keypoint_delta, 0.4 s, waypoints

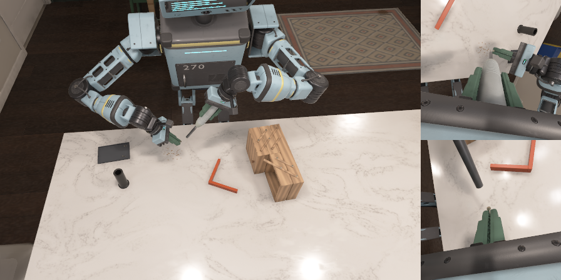R -151 1026 755, 59 81 4, 1 5 -100, 2. L -21 864 765, -54 84 -5, -84 -54 -8, 32. Base. Camera 1166, -1 80 60, 100 1 0

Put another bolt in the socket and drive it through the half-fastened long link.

R515491502501499496503497505 L500499500526516503474483498 B500500500
